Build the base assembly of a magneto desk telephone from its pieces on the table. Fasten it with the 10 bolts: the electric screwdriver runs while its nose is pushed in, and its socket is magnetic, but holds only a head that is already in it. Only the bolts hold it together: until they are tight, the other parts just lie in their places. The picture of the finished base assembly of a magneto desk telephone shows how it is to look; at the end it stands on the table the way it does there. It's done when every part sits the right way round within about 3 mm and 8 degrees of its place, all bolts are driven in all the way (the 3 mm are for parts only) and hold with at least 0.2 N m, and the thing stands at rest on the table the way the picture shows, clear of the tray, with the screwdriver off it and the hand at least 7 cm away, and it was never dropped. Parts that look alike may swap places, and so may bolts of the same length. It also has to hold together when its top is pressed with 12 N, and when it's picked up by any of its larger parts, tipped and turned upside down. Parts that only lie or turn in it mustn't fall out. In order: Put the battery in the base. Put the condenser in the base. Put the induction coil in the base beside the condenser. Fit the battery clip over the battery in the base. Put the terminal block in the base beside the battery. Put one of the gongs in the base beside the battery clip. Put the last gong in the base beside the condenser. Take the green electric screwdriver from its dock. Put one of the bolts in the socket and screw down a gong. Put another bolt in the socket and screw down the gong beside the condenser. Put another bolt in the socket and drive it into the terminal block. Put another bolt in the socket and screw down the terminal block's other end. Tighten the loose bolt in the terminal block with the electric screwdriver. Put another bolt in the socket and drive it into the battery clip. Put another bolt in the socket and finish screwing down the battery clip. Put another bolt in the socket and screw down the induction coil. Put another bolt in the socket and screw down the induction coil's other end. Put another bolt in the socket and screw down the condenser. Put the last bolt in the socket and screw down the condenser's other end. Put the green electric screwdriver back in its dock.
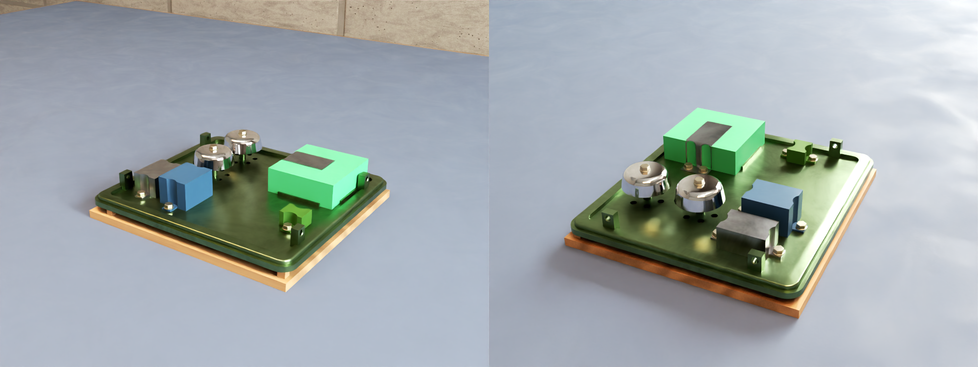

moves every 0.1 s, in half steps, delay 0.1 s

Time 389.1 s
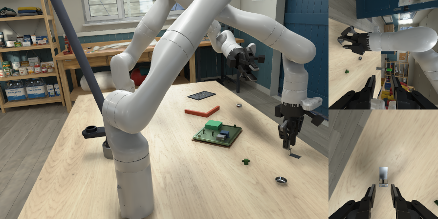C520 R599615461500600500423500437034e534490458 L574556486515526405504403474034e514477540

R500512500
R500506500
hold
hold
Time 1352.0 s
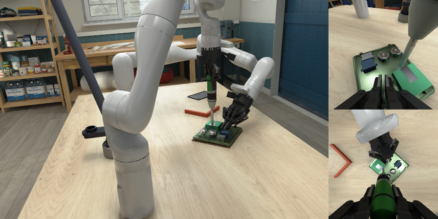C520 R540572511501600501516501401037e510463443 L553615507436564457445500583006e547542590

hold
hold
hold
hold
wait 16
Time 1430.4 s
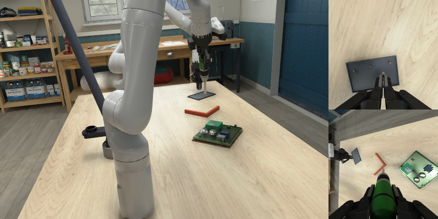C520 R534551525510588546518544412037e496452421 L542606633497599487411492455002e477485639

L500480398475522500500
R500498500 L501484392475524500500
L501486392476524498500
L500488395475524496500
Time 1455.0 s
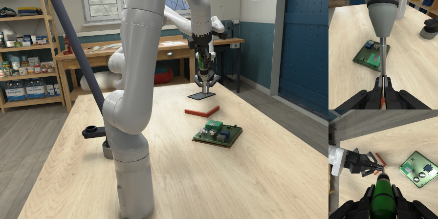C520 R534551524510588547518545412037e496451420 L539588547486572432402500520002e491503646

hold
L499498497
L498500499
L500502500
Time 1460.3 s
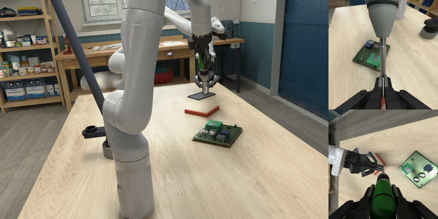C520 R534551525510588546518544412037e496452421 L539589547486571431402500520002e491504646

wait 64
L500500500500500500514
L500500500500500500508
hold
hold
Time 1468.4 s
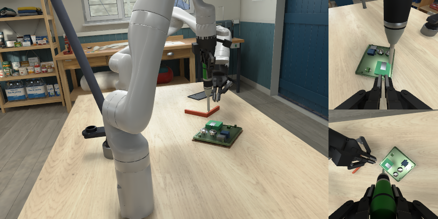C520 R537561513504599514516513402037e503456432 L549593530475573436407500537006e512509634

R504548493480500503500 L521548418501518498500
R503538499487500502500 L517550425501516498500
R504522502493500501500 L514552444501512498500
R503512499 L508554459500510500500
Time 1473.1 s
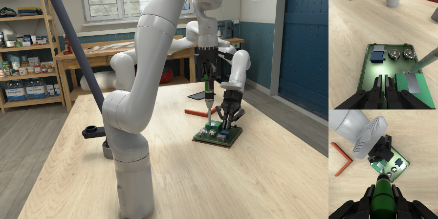C520 R538571512501600501516500401037e510463443 L554615509465573441414500551006e536528612

hold
hold
hold
hold
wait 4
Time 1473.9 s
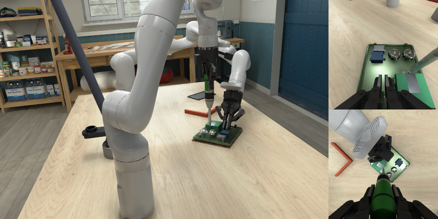C520 R538571512501600501516500401037e510463443 L554615509465573441414500551006e536528612

hold
hold
hold
hold
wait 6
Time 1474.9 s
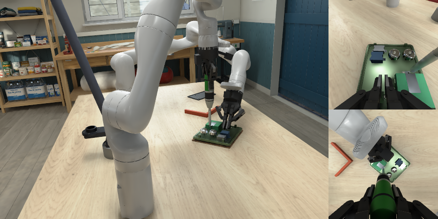C520 R538571512501600501516500401037e510463443 L554615509465573441414500551006e536528612

hold
hold
hold
hold
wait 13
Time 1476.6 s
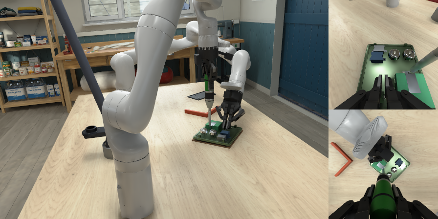C520 R538571512501600501516500401037e510463443 L554615509465573441414500551006e536528612

hold
hold
hold
hold
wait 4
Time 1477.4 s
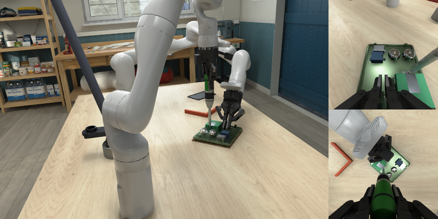C520 R538571512501600501516500401037e510463443 L554615509465573441414500551006e536528612

hold
hold
hold
hold
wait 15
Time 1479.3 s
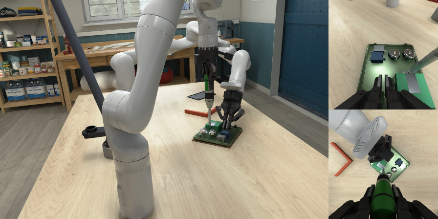C520 R538571512501600501516500401037e510463443 L554615509465573441414500551006e536528612

hold
hold
hold
hold
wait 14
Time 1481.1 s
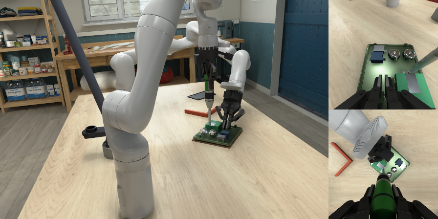C520 R538571512501600501516500401037e510463443 L554615509465573441414500551006e536528612

hold
hold
hold
hold
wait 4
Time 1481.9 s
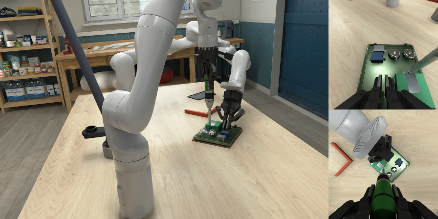C520 R538571512501600501516500401037e510463443 L554615509465573441414500551006e536528612

hold
hold
hold
hold
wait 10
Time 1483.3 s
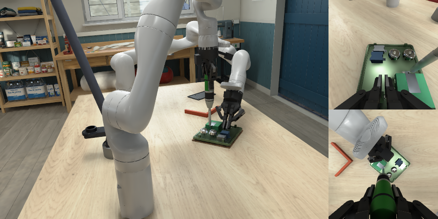C520 R538571512501600501516500401037e510463443 L554615509465573441414500551006e536528612

hold
hold
hold
hold
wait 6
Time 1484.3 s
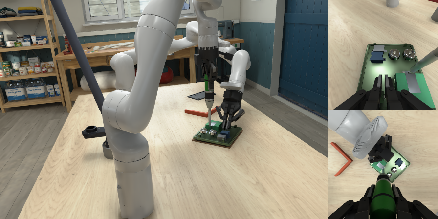C520 R538571512501600501516500401037e510463443 L554615509465573441414500551006e536528612

hold
hold
hold
hold
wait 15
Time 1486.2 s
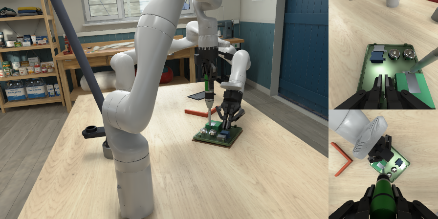C520 R538571512501600501516500401037e510463443 L554615509465573441414500551006e536528612

hold
hold
hold
hold
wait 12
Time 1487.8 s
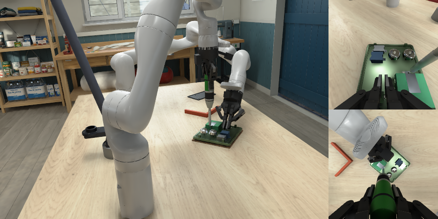C520 R538571512501600501516500401037e510463443 L554615509465573441414500551006e536528612

hold
hold
hold
hold
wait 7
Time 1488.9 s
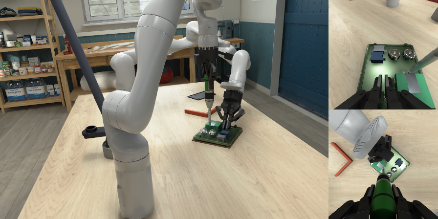C520 R538571512501600501516500401037e510463443 L554615509465573441414500551006e536528612

hold
hold
hold
hold
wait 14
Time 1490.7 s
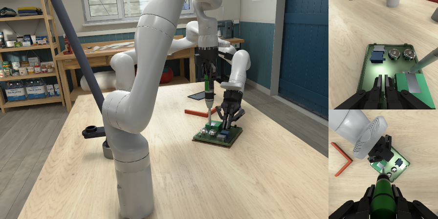C520 R538571512501600501516500401037e510463443 L554615509465573441414500551006e536528612

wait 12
R500498500
R500500500
R500502500
R500504500
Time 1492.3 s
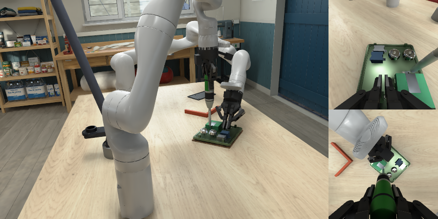C520 R538572512501600501516500401037e510464443 L554615509465573441414500551006e536528612

R500506500
R500506500
R500506500
R499506502
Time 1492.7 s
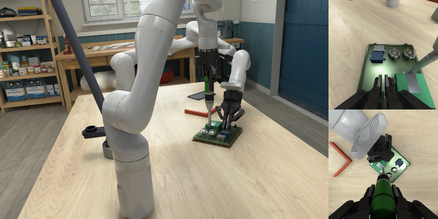C520 R538574512501600501516500401037e510464444 L554615509465573441414500551006e536528612

R499506502
R500506500
R500504500
R500504500
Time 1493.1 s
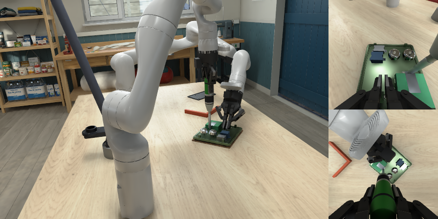C520 R538575512501600501516500401037e511464444 L554615509465573441414500551006e536528612

hold
R501500498
hold
hold
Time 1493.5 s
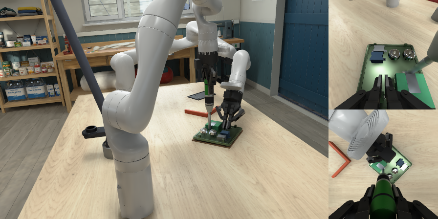C520 R538576512501600500516500401037e511464444 L554615509465573441414500551006e536528612

hold
hold
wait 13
R500500500
R502500501
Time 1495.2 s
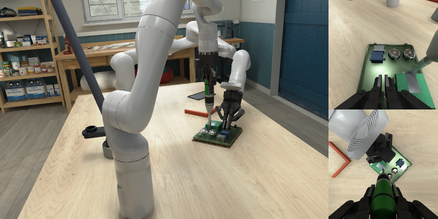C520 R538576512501600501516500401037e511464444 L554615509465573441414500551006e536528612

R504500500
hold
R504500497
R499500497
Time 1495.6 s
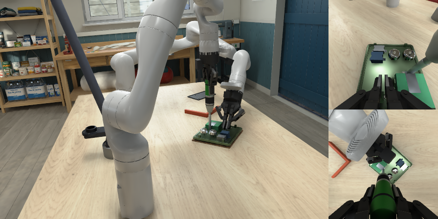C520 R538576512500600501516501401037e511465445 L554615509465573441414500551006e536528612

R497500496
R496500498
R496498500
R496498503
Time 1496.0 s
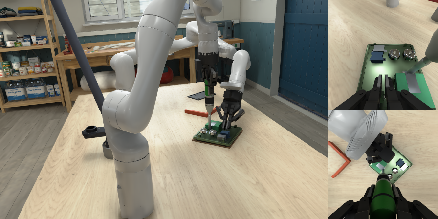C520 R538576512501600501516501401037e511464444 L554615509465573441414500551006e536528612

R500498504
hold
R504498502
R504498500
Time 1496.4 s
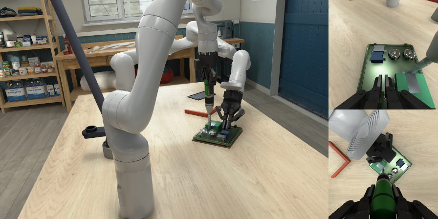C520 R538576512501600500516500401037e511465445 L554615509465573441414500551006e536528612

R504498497
hold
R498498499
hold
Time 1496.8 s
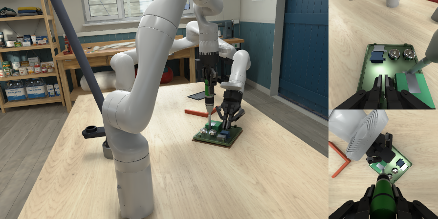C520 R538576512501600501516501401037e511465444 L554615509465573441414500551006e536528612

hold
hold
hold
hold
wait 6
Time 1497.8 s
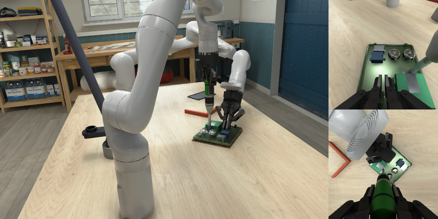C520 R538576512501600501516500401037e511465444 L554615509465573441414500551006e536528612

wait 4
R500500500
R500504500
R500508500
R500510500
hold
hold
hold
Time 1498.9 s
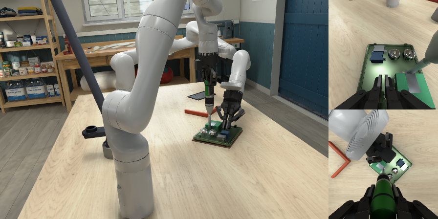C520 R538577512501600500516500401037e511465445 L554615509465573441414500551006e536528612

R500508500
hold
hold
R500508500
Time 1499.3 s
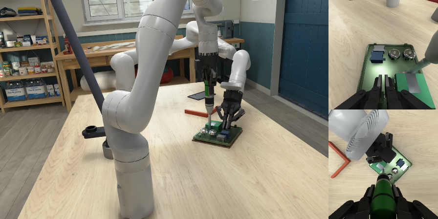C520 R538577512501600500516500401037e511465445 L554615509465573441414500551006e536528612

hold
hold
R500508500
hold
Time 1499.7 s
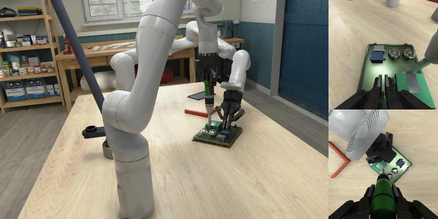C520 R538577512501600500516500401037e511465445 L554615509465573441414500551006e536528612

hold
R501508498
hold
R501508498
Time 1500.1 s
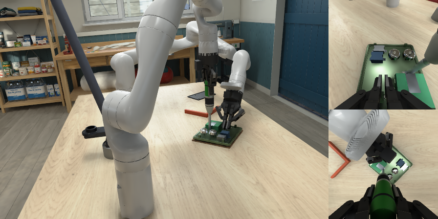C520 R538577512501600500516500401037e511465445 L554615509465573441414500551006e536528612

R500508500
R500510500
hold
hold
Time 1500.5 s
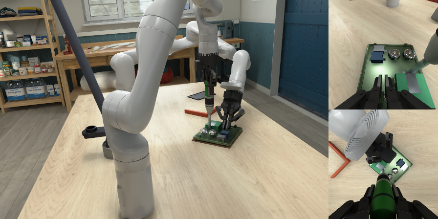C520 R538578512501600500516500401037e511465445 L554615509465573441414500551006e536528612

hold
hold
hold
hold
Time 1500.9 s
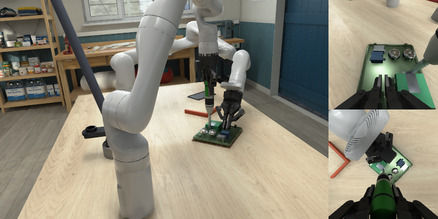C520 R538578512501600500516500401037e511465445 L554615509465573441414500551006e536528612

hold
hold
hold
hold
